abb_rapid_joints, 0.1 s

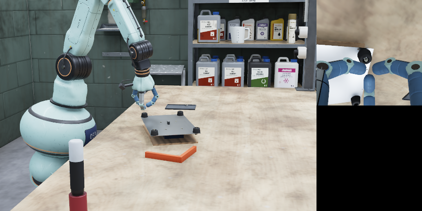R joints 22 4 132 28 42 -134, 290 -60 841, -1 26 -97, -1 97 26, 12, tips 0 -14 133, 12 7 133, -12 7 132. Torso joints 155. Base. Camera 685 -1849 1244, -18 96 -21, 98 18 -1
MoveAbsJ [22.2,4.4,132.1,27.6,42.5,-134.1], vmax, fine, tool0;
g_MoveTo 12.0;
Set_thumb [0.0,-14.1,132.7];
Set_index [12.0,7.1,132.8];
Set_middle [-12.0,7.1,132.4];
Set_torso [155.0];
Set_base [0.0,0.0,0.0];

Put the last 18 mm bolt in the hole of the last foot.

MoveAbsJ [17.2,0.4,133.0,17.5,39.8,-120.8], vmax, fine, tool0;
g_MoveTo 11.8;
Set_thumb [0.0,-14.2,132.7];
Set_index [12.2,7.4,133.0];
Set_middle [-11.6,6.7,132.4];
Set_base [0.0,-0.1,0.0];
